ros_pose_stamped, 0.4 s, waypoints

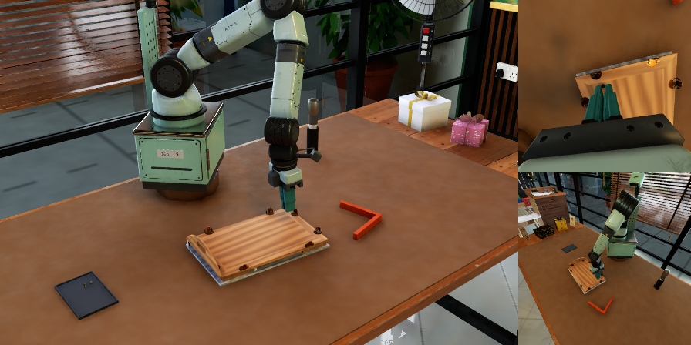R 337 -195 66, 7 5 -100, 58 -81 0, 6. Camera 485 -1601 875, -14 88 -45, 99 15 -2
pose: {position: {x: 0.3368, y: -0.1951, z: 0.0658}, orientation: {x: -0.951, y: -0.305, z: -0.042, w: 0.013}}
gripper: {position: 0.0061}

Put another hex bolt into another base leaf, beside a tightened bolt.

pose: {position: {x: 0.3430, y: -0.1852, z: 0.0545}, orientation: {x: -0.941, y: -0.327, z: -0.079, w: 0.029}}
gripper: {position: 0.0035}
